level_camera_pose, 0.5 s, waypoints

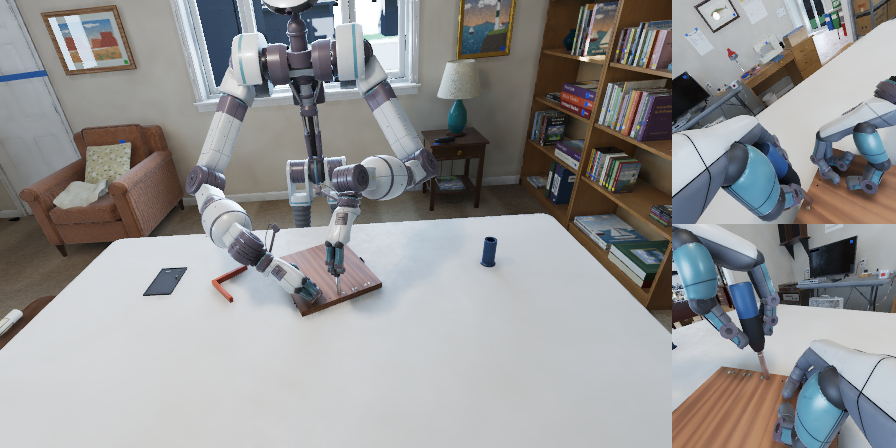R -124 732 899, 57 76 30, 47 0 -88, 0, tips 24 43 133, 27 73 136, 9 54 93. L -48 629 879, -4 100 -3, 20 3 98, 18, tips 33 -37 153, 32 -82 155, 8 -70 152. Base. Camera 760, -4 49 87, 100 9 0
R469683475557576530547500412000t500500500i500500500m500500500 L488657470496600497520503598018t500500500i500500500m500500500 B500500500

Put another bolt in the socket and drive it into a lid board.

R469684475 L488658470496600498521503598005t491471490i499524492m500503499
